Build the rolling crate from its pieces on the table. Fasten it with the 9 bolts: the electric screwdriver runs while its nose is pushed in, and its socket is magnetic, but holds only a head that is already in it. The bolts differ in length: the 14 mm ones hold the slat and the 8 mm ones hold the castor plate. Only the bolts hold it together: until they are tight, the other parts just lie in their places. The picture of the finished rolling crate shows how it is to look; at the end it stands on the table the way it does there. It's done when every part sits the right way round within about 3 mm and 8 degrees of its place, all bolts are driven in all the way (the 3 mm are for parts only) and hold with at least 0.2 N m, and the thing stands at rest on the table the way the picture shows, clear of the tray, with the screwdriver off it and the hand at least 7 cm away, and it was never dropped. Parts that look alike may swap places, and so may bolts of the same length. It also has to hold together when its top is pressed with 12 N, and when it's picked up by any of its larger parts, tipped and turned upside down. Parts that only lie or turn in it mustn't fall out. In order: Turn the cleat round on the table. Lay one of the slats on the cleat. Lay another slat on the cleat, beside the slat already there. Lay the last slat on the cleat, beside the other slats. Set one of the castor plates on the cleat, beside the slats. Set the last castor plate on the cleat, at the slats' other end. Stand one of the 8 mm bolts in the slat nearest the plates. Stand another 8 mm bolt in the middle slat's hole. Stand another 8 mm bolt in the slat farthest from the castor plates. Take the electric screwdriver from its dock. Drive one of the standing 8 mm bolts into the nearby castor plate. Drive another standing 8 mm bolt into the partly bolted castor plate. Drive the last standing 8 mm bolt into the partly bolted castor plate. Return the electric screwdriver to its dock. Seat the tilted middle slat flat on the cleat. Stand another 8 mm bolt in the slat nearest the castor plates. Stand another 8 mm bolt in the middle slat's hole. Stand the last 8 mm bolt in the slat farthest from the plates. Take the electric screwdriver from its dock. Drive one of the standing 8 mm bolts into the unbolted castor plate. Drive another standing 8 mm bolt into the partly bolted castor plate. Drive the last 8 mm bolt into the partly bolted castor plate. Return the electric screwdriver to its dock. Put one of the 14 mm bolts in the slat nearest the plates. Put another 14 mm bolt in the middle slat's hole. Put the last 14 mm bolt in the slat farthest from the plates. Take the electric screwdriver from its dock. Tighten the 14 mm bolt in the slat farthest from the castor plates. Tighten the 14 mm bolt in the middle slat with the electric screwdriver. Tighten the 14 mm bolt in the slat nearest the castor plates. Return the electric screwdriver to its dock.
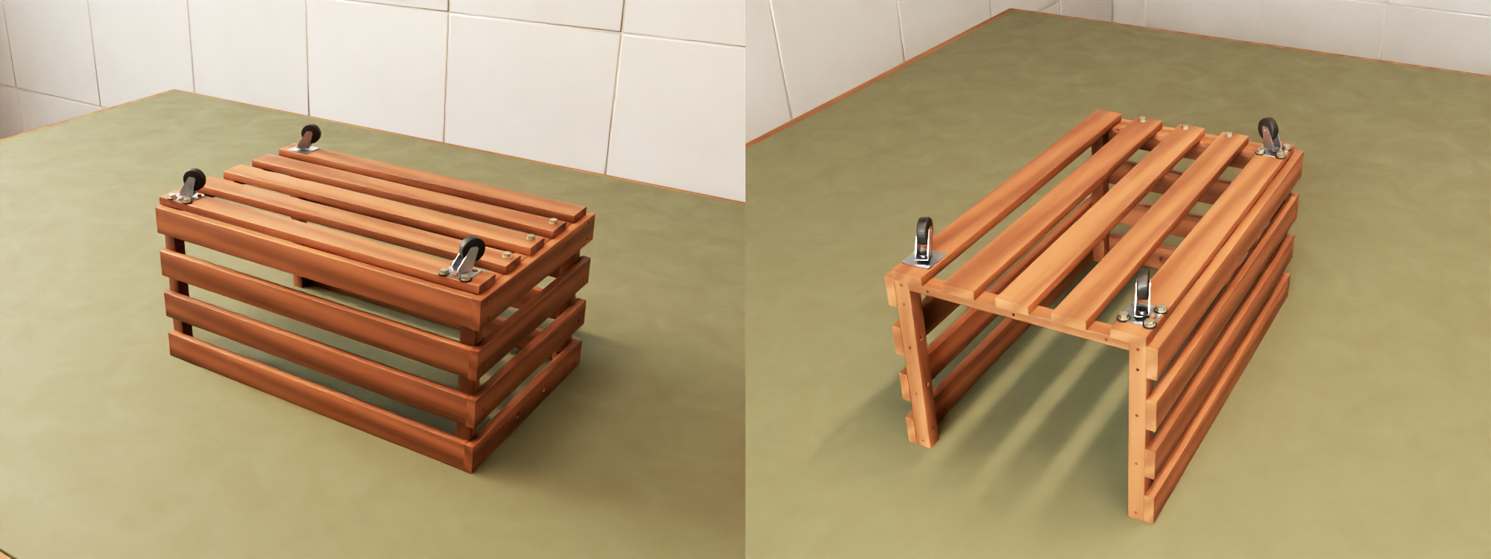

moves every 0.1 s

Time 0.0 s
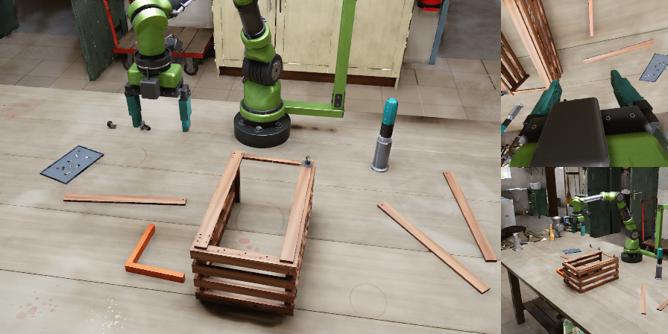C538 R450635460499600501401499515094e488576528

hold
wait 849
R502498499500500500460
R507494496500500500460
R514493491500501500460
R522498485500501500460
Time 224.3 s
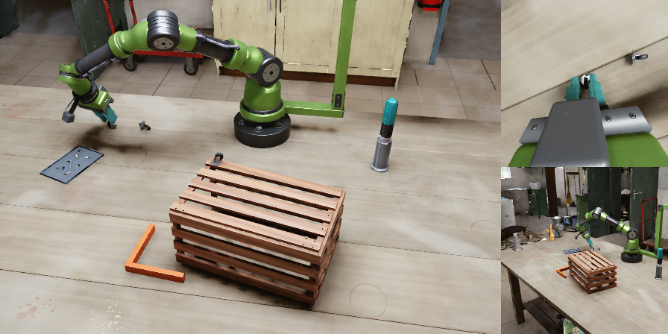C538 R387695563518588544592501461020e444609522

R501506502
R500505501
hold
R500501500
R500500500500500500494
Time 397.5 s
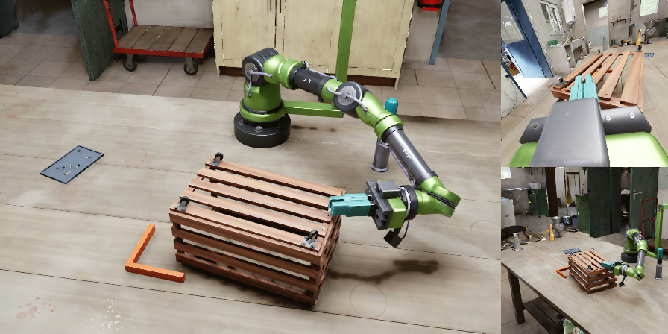C538 R535657423401493486486501599006e556642497

R499505499
R500503500
R500502500
R500503500
hold
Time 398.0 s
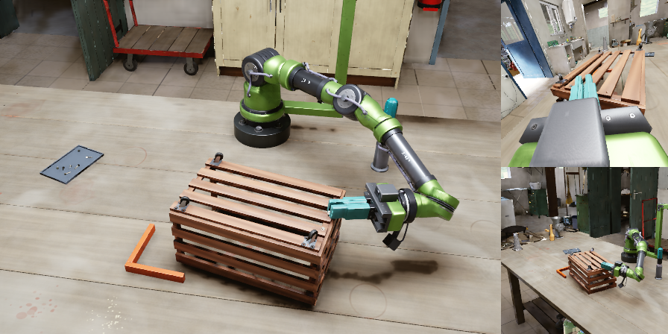C538 R534659422401492486486501599006e556643497

R499503500
R498503500
hold
R498504499
R498504499
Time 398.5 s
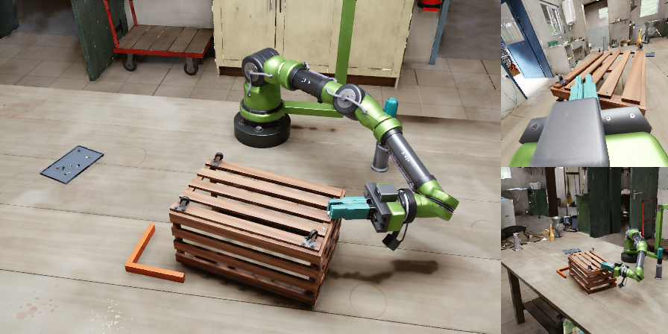C538 R534659422401492486486501599006e556643497

R497504499
hold
R499504500
hold
R500504501
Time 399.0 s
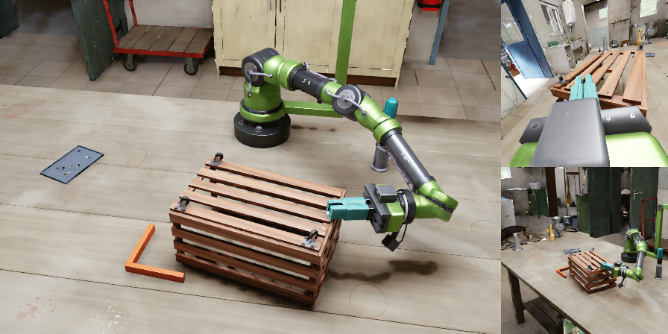C538 R534659422401492486486501599006e556643497

hold
hold
hold
hold
hold
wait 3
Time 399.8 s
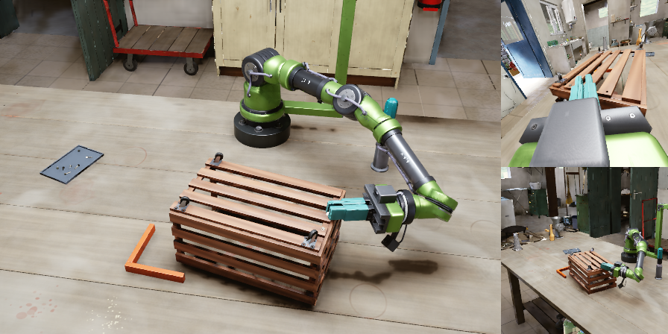C538 R534660422401493486486501599006e556643497

hold
hold
hold
hold
hold
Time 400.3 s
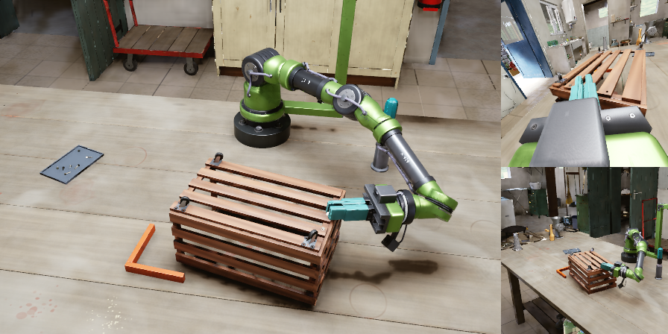C538 R534660422401493486486501599006e556643497

hold
hold
hold
hold
hold
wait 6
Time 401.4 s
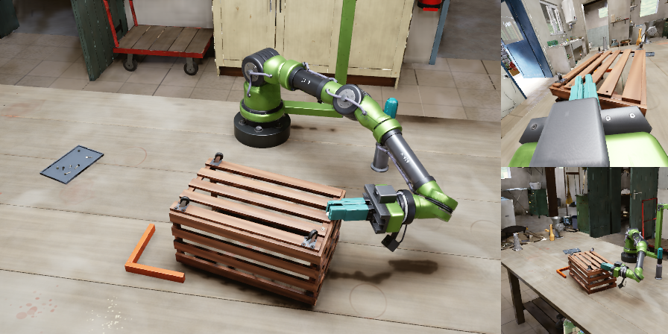C538 R534660422401493486486501599006e556643497

hold
hold
hold
hold
hold
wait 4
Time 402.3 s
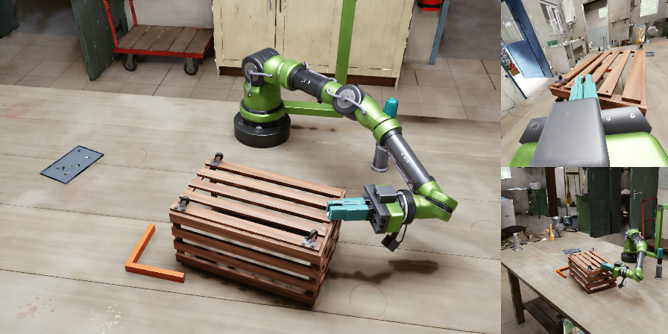C538 R534660422401493486486501599006e556643497

hold
hold
hold
hold
hold
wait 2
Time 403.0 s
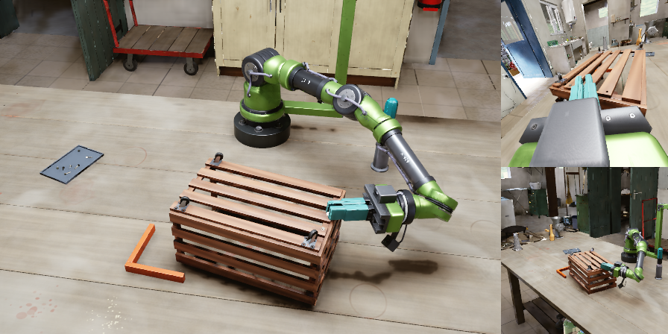C538 R534660422401493486486501599006e556643497

hold
hold
hold
hold
hold
hold
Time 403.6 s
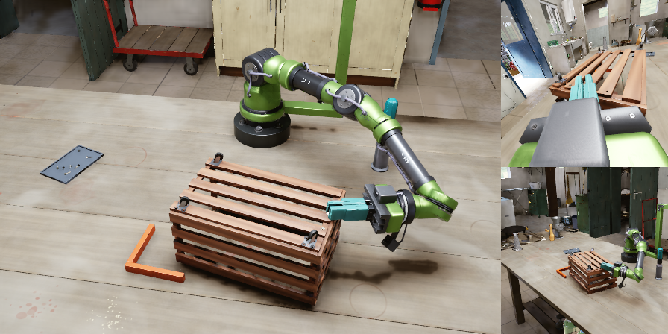C538 R534660422401493486486501599006e556643497

hold
hold
hold
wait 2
R500502500500500500505
hold
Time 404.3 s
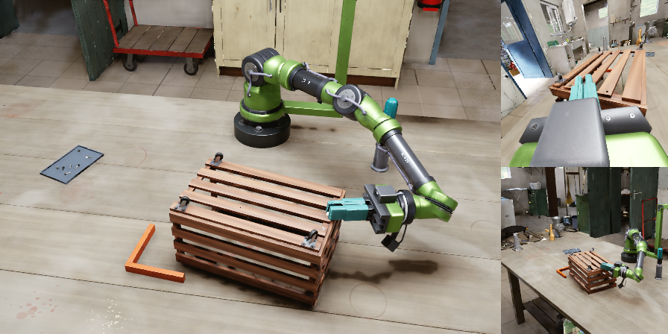C538 R534660422401492486486501599006e556643497

hold
R500502500500500499500
hold
hold
hold
hold
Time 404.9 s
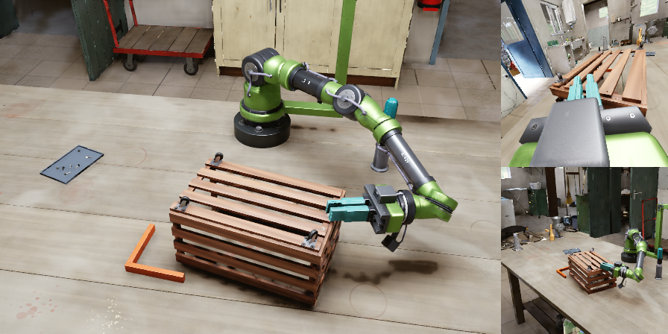C538 R534660422401492486486501599011e556643497

hold
hold
hold
hold
hold
hold
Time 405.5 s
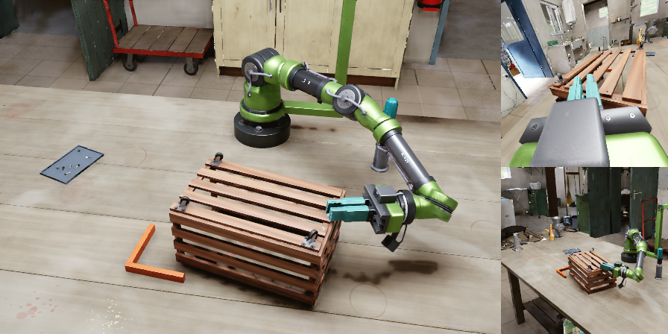C538 R534660422401493486486501599011e556643497

hold
hold
hold
hold
hold
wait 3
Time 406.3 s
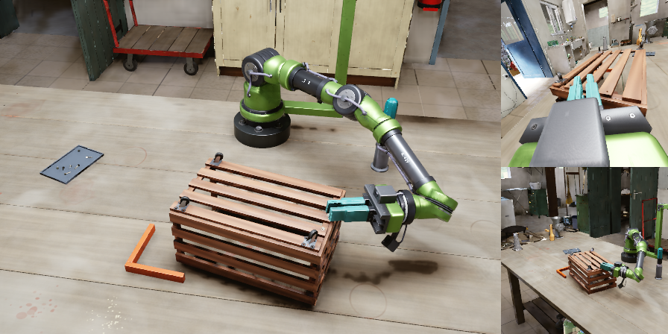C538 R534660422401493486486501599011e556643497

hold
hold
hold
hold
hold
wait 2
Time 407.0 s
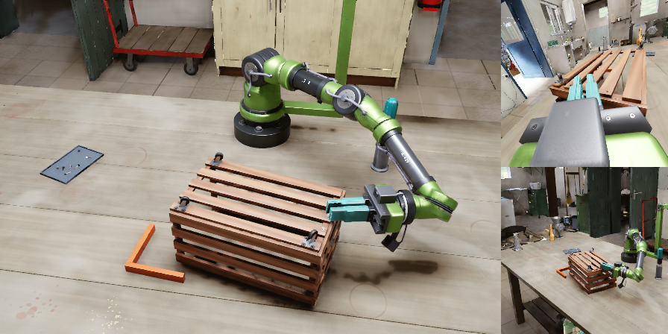C538 R534660422401493486486501599011e556643497

hold
hold
hold
hold
hold
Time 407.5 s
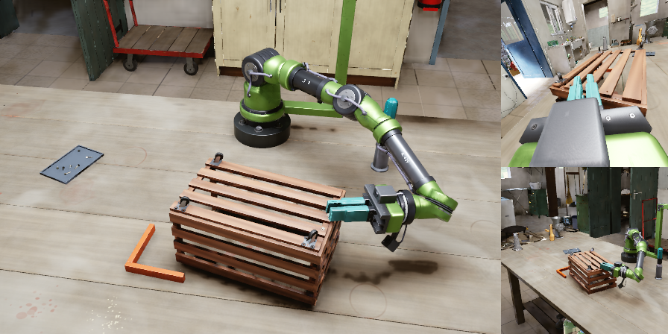C538 R534660422401493486486501599011e556643497

hold
hold
hold
hold
hold
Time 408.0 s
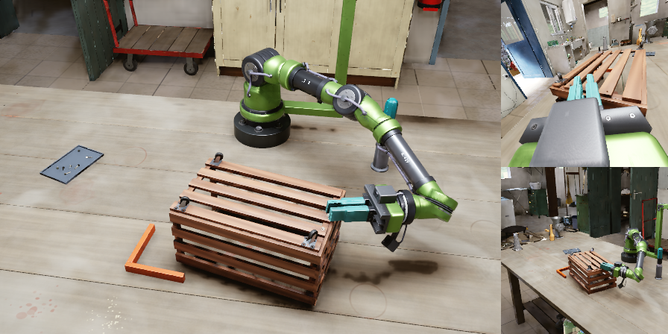C538 R534660422401493486486501599011e556643497

hold
hold
hold
hold
hold
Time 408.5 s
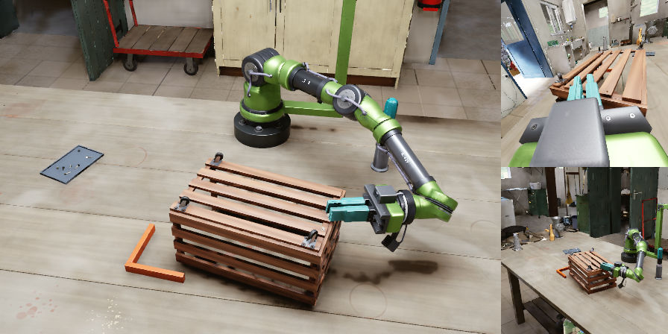C538 R534660422401493486486501599011e556643497

hold
hold
hold
hold
hold
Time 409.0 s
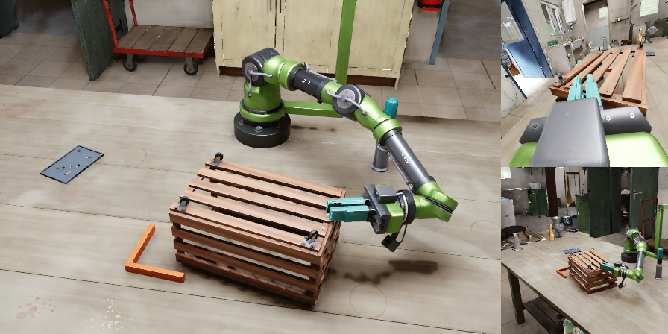C538 R534660422401493486486501599011e556643497

hold
hold
hold
hold
hold
hold
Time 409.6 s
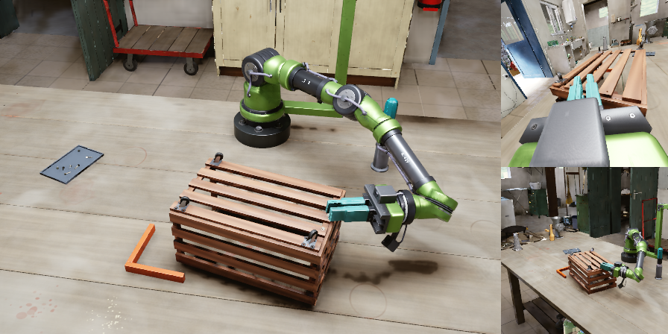C538 R534660422401493486486501599011e556643497

hold
hold
hold
hold
hold
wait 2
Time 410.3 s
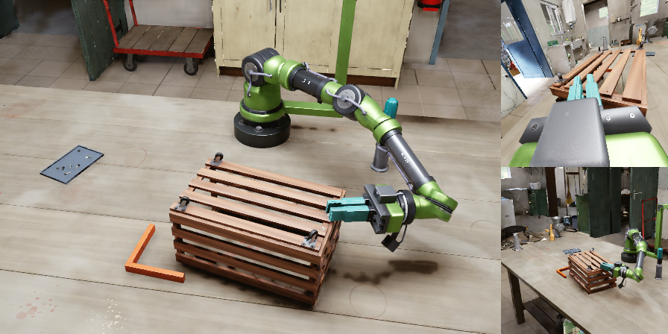C538 R534660422401493486486501599011e556643497

hold
hold
hold
hold
hold
hold
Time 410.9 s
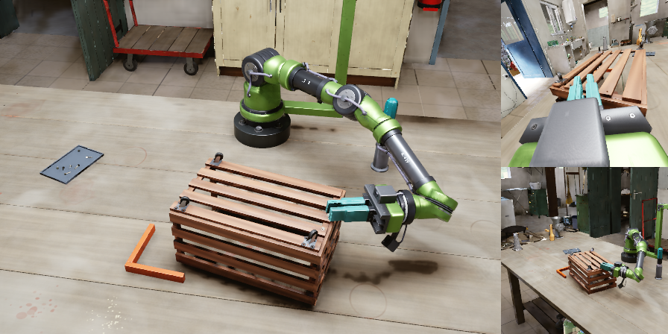C538 R534660422401493486486501599011e556643497

hold
hold
hold
hold
hold
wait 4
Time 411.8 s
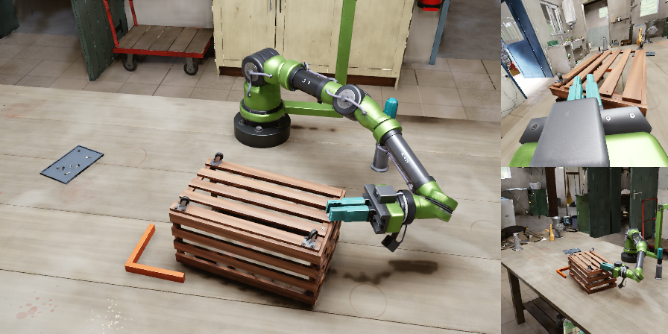C538 R534660422401493486486501599011e556643497

hold
hold
hold
hold
hold
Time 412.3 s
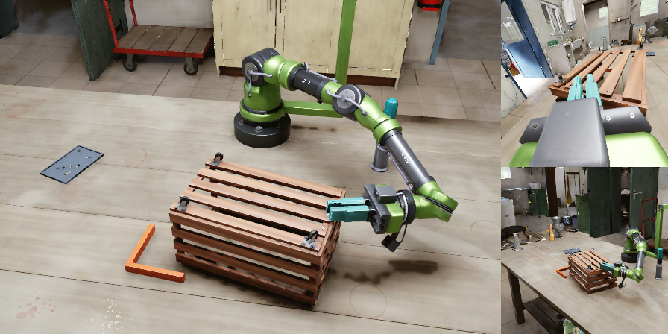C538 R534660422401493486486501599011e556643497

hold
hold
hold
hold
hold
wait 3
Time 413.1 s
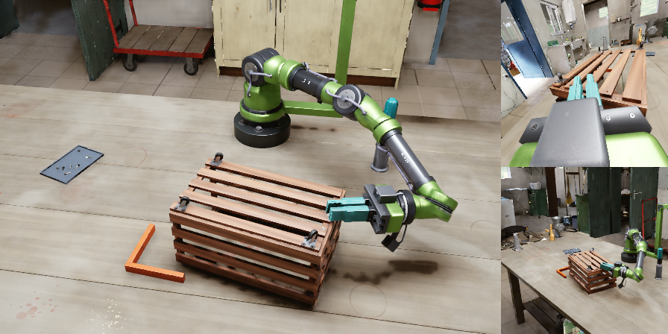C538 R534660422401493486486501599011e556643497

hold
hold
hold
hold
hold
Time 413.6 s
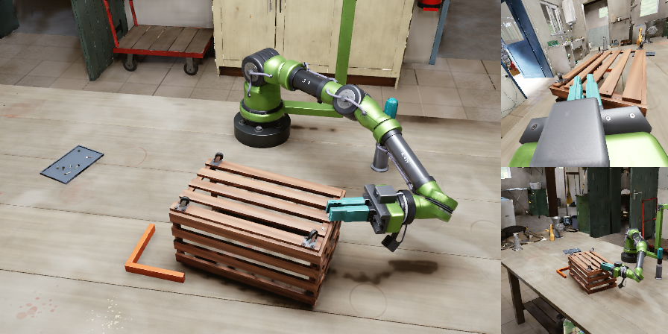C538 R534660422401493486486501599011e556643497

hold
hold
hold
hold
hold
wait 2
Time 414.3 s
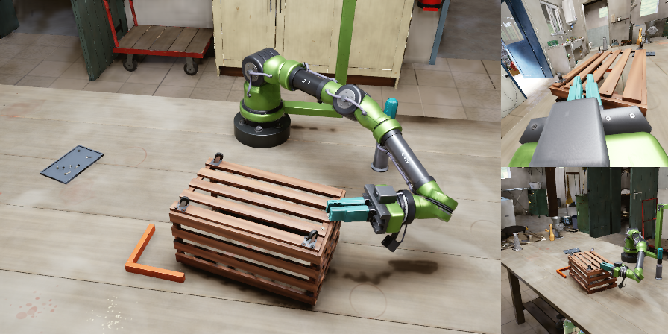C538 R534660422401493486486501599011e556643497

hold
hold
hold
hold
hold
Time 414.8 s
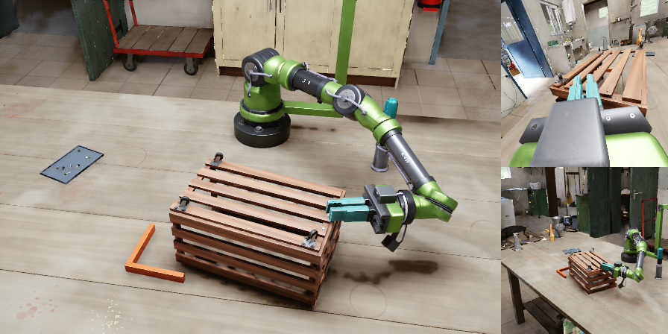C538 R534660422401493486486501599011e556643497

hold
hold
hold
hold
hold
hold
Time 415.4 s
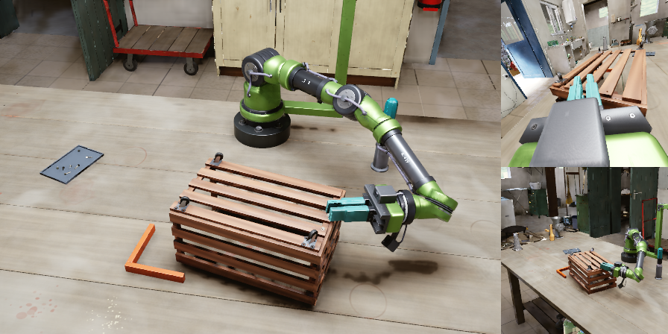C538 R534660422401493486486501599011e556643497

hold
hold
hold
hold
hold
hold
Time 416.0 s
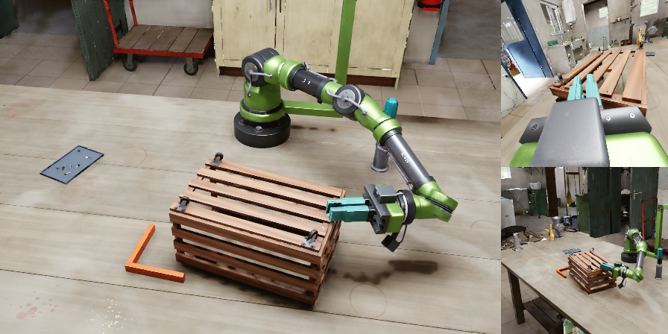C538 R534660422401493486486501599011e556643497

hold
hold
hold
hold
hold
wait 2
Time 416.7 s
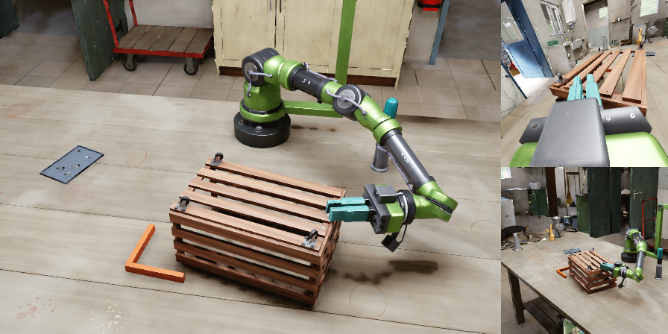C538 R534660422401493486486501599011e556643497

hold
hold
hold
hold
hold
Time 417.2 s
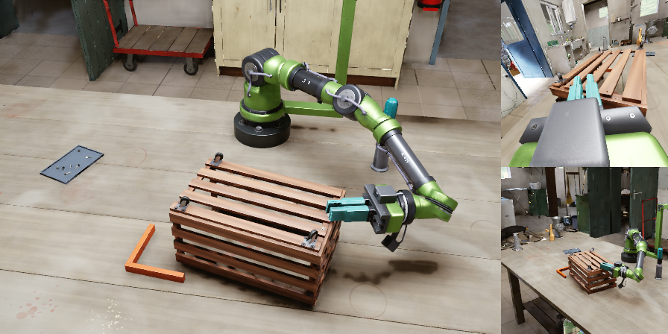C538 R534660422401493486486501599011e556643497

hold
hold
hold
hold
hold
hold
